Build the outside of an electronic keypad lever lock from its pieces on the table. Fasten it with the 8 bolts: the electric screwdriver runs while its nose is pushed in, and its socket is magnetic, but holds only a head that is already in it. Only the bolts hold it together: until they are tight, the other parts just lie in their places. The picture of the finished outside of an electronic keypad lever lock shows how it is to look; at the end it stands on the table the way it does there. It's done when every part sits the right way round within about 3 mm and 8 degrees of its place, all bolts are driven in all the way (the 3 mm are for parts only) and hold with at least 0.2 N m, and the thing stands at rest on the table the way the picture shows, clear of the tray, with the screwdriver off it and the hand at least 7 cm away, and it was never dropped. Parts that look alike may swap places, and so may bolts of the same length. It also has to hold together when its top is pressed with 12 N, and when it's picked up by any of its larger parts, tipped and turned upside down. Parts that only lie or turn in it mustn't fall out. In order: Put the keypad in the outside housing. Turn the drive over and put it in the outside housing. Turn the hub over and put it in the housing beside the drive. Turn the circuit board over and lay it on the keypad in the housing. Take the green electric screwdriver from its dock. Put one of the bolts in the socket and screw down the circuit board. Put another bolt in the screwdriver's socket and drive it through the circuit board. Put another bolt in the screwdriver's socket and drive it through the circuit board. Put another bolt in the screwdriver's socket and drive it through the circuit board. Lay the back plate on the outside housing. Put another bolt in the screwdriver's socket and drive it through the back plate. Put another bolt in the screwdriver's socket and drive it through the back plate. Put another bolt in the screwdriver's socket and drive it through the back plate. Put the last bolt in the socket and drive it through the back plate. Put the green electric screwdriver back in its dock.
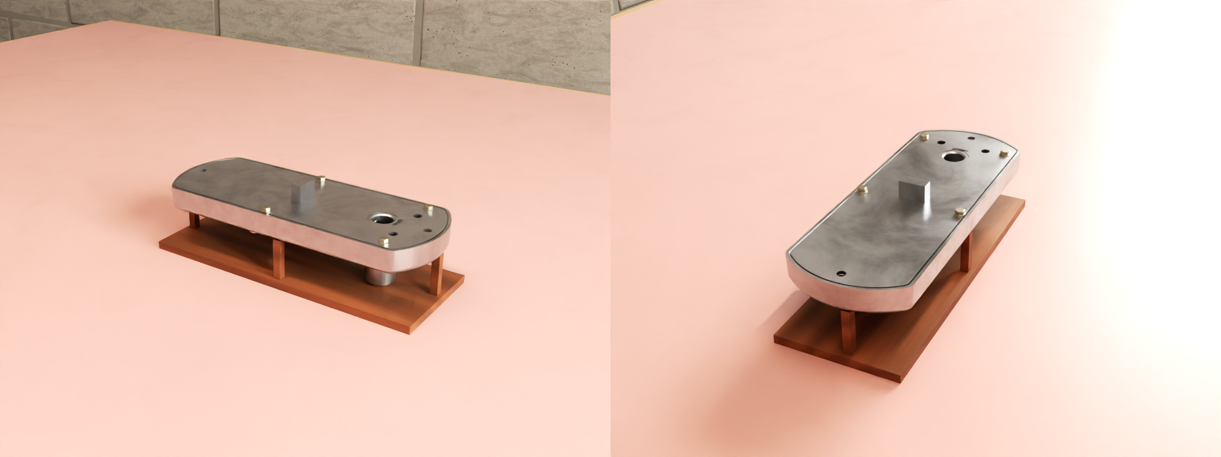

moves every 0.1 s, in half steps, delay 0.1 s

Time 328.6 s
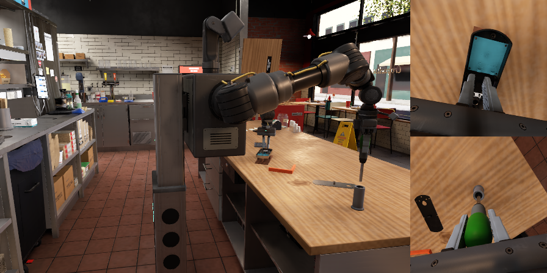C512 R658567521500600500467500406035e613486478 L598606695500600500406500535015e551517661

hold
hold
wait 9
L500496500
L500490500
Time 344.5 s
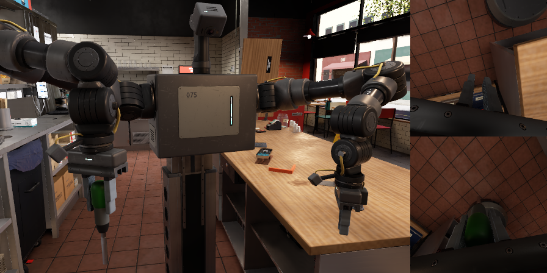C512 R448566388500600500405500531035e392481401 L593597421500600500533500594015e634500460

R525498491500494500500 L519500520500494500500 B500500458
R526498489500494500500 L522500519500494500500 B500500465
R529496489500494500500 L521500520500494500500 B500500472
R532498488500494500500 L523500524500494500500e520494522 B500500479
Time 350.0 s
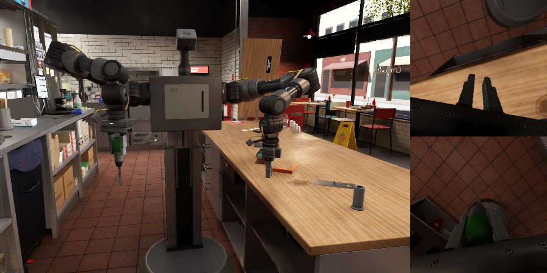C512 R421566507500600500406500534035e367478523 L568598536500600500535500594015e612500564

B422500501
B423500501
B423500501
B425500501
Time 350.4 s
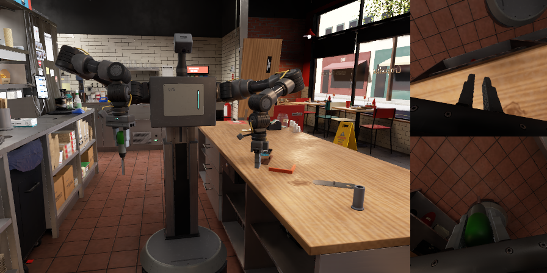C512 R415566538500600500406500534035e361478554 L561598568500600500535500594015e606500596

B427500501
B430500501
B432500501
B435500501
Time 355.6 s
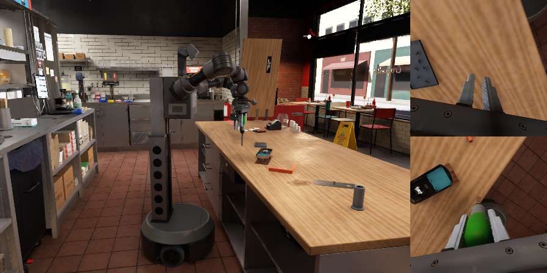C512 R556566670501600500444500417035e523477623 L564598819499600500418499557015e545500870

R489498487 L508500486
L503500495
hold
hold
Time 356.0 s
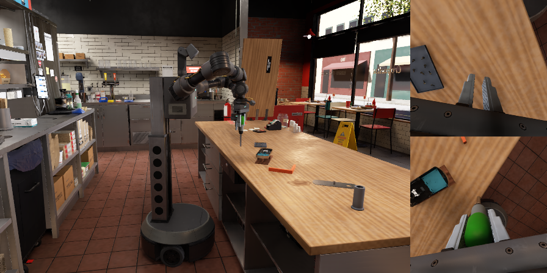C512 R554566667501600500442500418035e520478620 L565598816499600500419499558015e547500866

L500500500500502500500
L500500500
R500498500
hold
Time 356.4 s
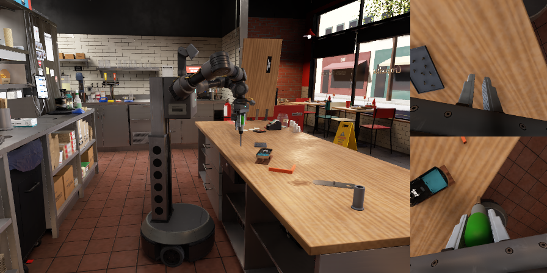C512 R554566667501600500442500418035e520478620 L565598816499600500419499559015e547500866

hold
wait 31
L504500500500498500500
L514504499500492500500
L529508498500484500503
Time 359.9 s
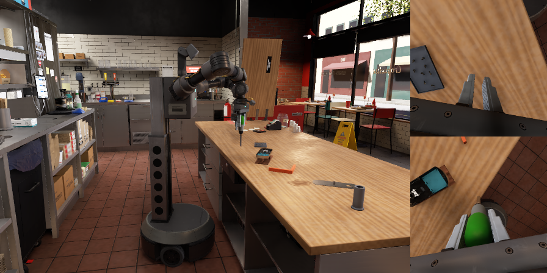C512 R554566667501600500442500418035e520478620 L566598816499600500419499559015e547500866

L548512496500474500500
L569516495500462500500
L588518494499452497495
L600520493499446497494
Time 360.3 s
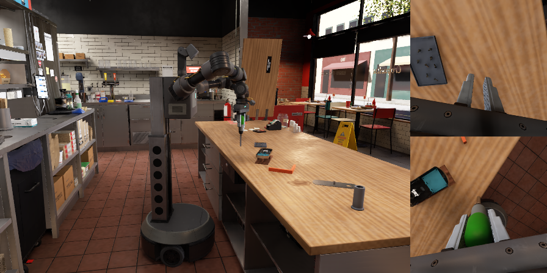C512 R554566667501600500442500418035e520478620 L575600816499600500410499544018e550502863

L603520495499444497500
L599522495500448500496
L590528495501454498500
L576532494499464497500
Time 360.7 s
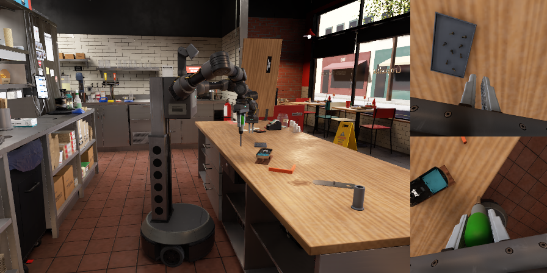C512 R554566667501600500442500418035e520478620 L594604814499600500400499509011e556507853

L559534496499474497500
L539528499499484497500
L521522500
L510514499
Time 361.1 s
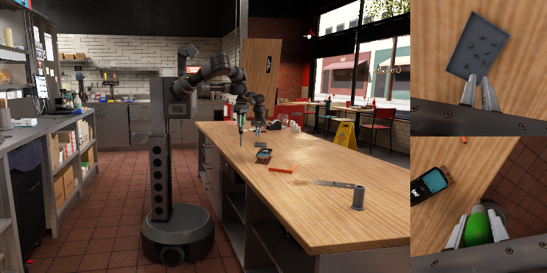C512 R554566667500600500442500418035e520478620 L607610814500600499401500489011e560514843

L503510499
hold
hold
L500500500
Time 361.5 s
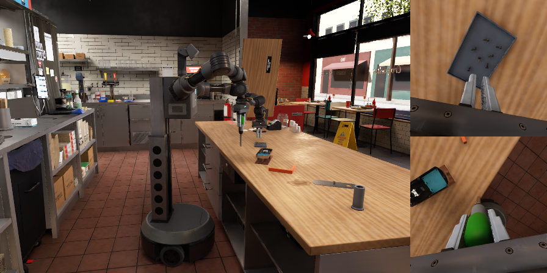C512 R554566667501600500442500418035e520478620 L608613813500600499401500488011e560516842

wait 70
L501504498
L502510496500498500503
L501522494500496500500
L503534490500494500496
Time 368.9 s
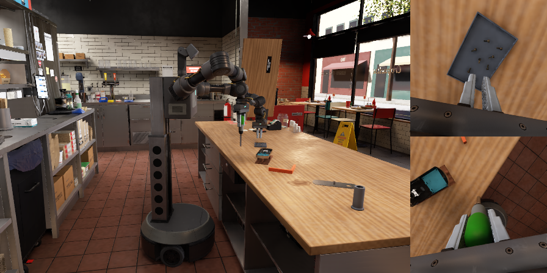C512 R554566667501600500442500418035e520478620 L609614813500600499401500488014e560516841

L503540486500494500500
L506542485500494500500
L502538488500494500500
L500532496
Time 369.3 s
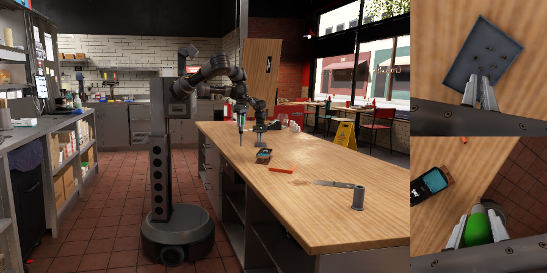C512 R554566667501600500442500418035e520478620 L609622810500600499401500484008e561522837

L498522499
L502512501
hold
L500502500
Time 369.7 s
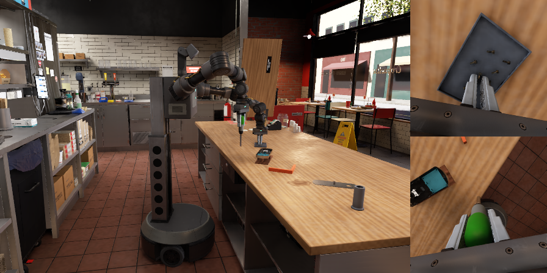C512 R554566667501600500442500418035e520478620 L610626810500600499402500482008e562526835

L498500499500500500492
hold
L499500502
hold
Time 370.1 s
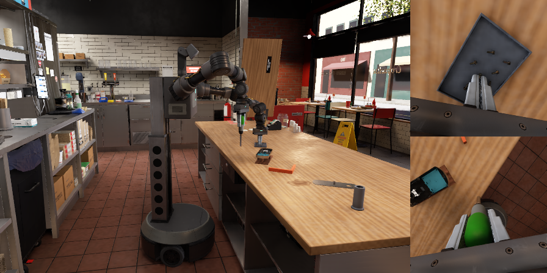C512 R554566667500600500442500418035e520478620 L610626810500600499402500483001e562526834

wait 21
R500498504 L500498500
R504498514 L498492499
R510496528500502500500 L498484495497500501500
R521494546500504500500 L495474488493502501500
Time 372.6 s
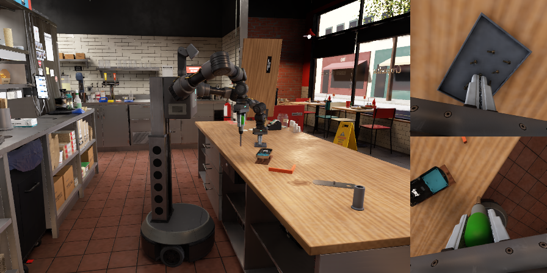C512 R555566668500600500442500418035e521478621 L609626810500600499402500483001e562525835

R528490566500506500500 L490470472481504501500
R534488583500506500500 L482470449467506502500
R538486594500506500500 L475472429451508503500
R539484595500506500500e549484586 L466472413439510503500
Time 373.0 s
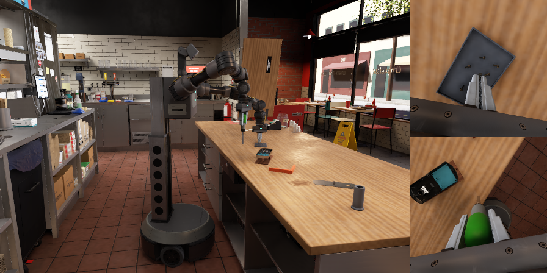C512 R560565680500600500440500420035e529476630 L608620804499599488401498485001e560523840

R540486593501508498500 L462472404431512501500
R542488589501508498500 L460470398428512499500
R542490589500508500500 L462468399426512498500
R544490590500506500500 L463468402427510496500
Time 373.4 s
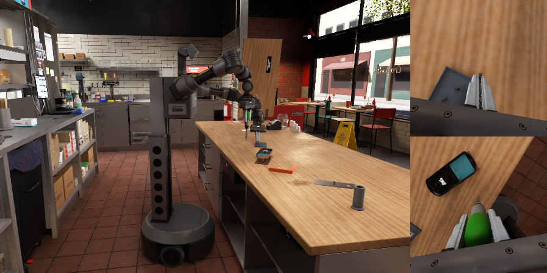C512 R568562698500600500436500424035e538474647 L601615786496585448400493495001e555529853

R542490594500506500500e528496595 L462468404427508496500
R540488597501508498500e519486602 L461466405428506495500
R540486597501508498500e511480609 L464466407435506494500
R542488594501508498500 L471472416446504495500
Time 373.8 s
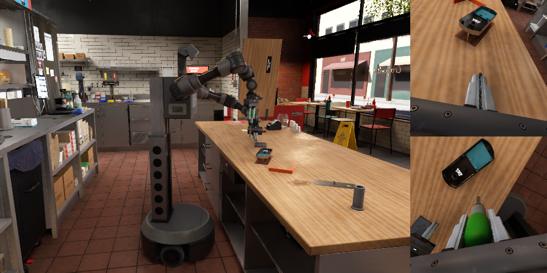C512 R576561717500600500432500427035e544473667 L594608767494551414400495504001e548544859

R540494588500506500500 L477478417459502496500
R535502578500506500500 L484486421474500497500
R524510564 L488492427488500498500
R515516543501504498500 L493498439496500500500
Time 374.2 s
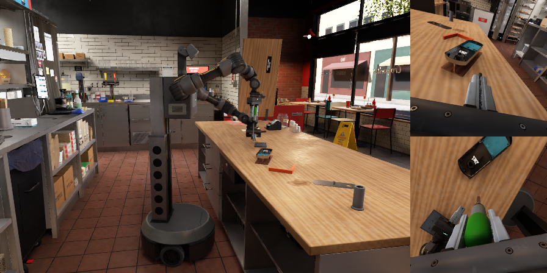C512 R584560735499600500429499430035e546474688 L589604751493525403400500507001e545556854

R508518523 L496498452
R504516509 L498500470
R501512503 L498502483
L498500492
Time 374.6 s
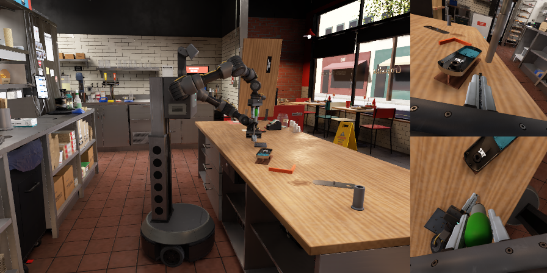C512 R586563741500600500427500431035e547478695 L588603741493523403400500507001e546559848

R498502499 L497500494
hold
L498500499
hold
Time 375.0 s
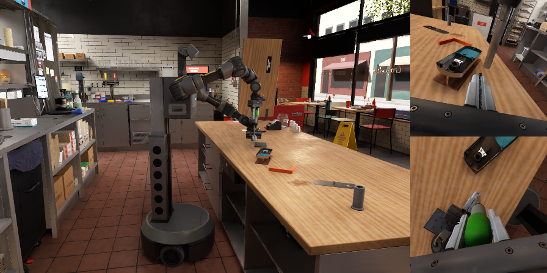C512 R586564741500600500427500431035e548479694 L588604739493523403400500507001e546559847

hold
hold
hold
hold
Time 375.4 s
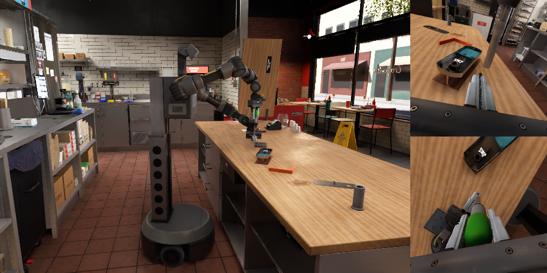C512 R586564741500600500427500431035e548479694 L588604740493523403400500507001e546559847

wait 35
R503504499
R505514498499500502500
R506518497
R505516498497500501500
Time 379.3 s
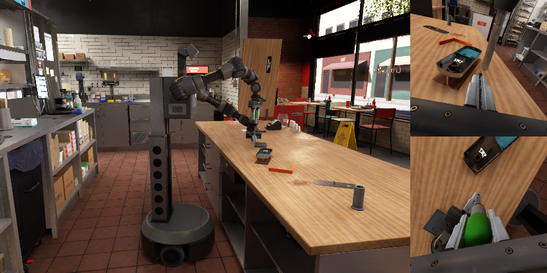C512 R587566741499600500427499431035e548479695 L588604740493523403400500507001e546559847

R503510499 L500498500
R497508501497500496500
R496506500500500496500
R495504497
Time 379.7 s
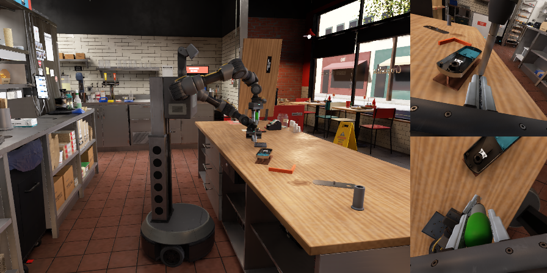C512 R588569741500600498427499431035e549481696 L588604740493523403400500507001e546559847

R497502496504496500500
R500502496504490502500
R501502498501480503500e498494504
R500500500499470502500
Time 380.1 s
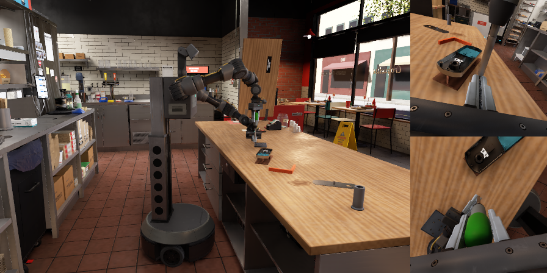C512 R588569740500600500430501428035e549482693 L588604740493523403400500507001e546559847

R500500500500464500500
R498500499500464500500
R499502497500464500500
R498502499500464500500
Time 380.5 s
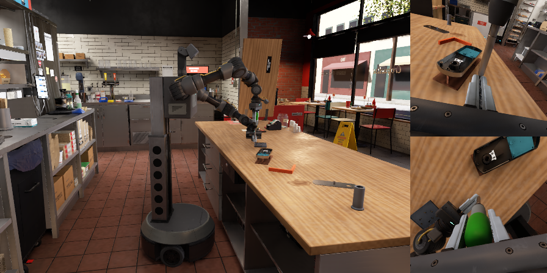C512 R588569740500600500449500414035e548480695 L588604740493523403400500507001e546559847

R498500499500464500500
R498500499500464500500
R498498499500464500500
R498500499500464500500
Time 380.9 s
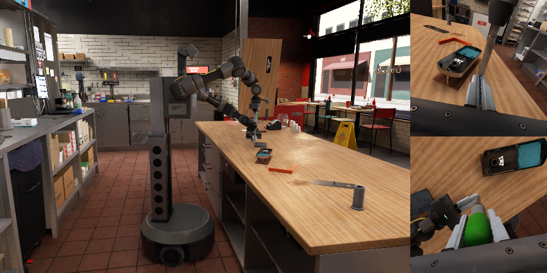C512 R588569740500600500472500404035e548478695 L588604740493523403400500507001e546559847

R498500499500464500500
R500500500500466500500
R500500500500466500500
R500500500500464500500e492488510
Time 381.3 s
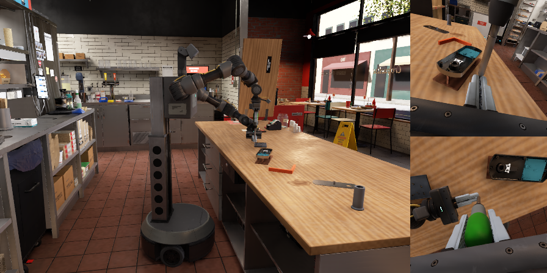C512 R588569740500600500496500400035e547477695 L588604739493523403400500507001e546559847

R498500499500464500500
R497500501500464500500
R497498501500464500500e501504498
R498498499500464500500
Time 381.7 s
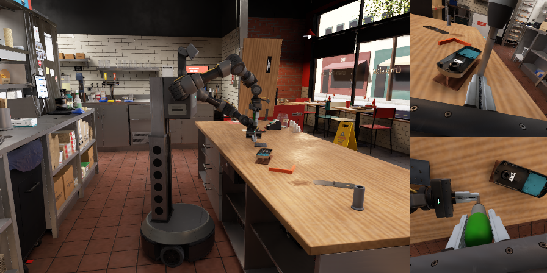C512 R587570740501600500521500402035e546475697 L588603740493523403400500507001e546559847

R500498500500464500500
R500498500499466502500
R498498499
R498498499500500500500
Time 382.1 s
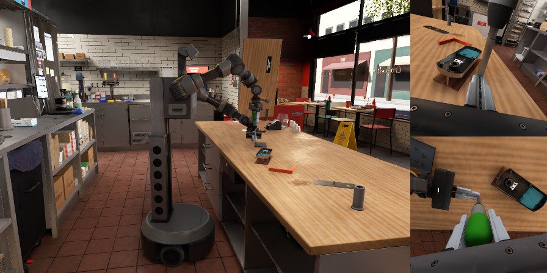C512 R588570740500600500544500410035e546475697 L588604739493523403400500507001e546559847

hold
R499500497499506502500
hold
hold
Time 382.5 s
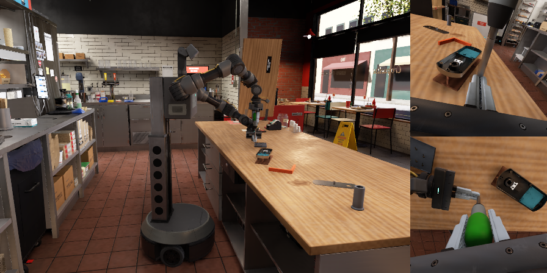C512 R588570739500600500541500409035e546475697 L588604739493523403400500507001e546559847

hold
hold
hold
hold
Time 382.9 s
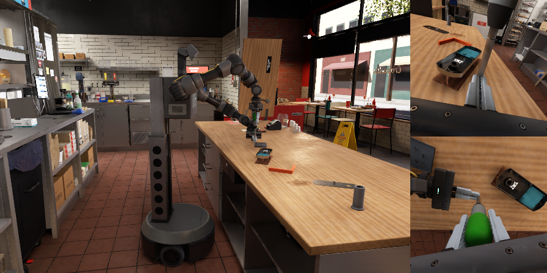C512 R588570740500600500541500409035e546475697 L588604739493523403400500507001e546559847

hold
hold
hold
hold
hold
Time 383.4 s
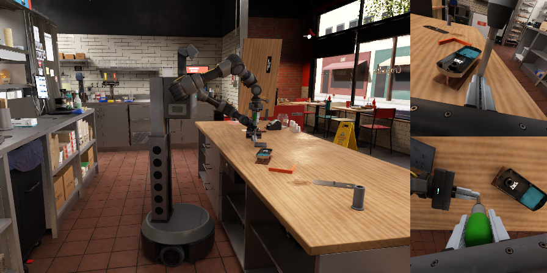C512 R588570740500600500541500409035e546475697 L588604739493523403400500507001e546559847

hold
hold
hold
hold
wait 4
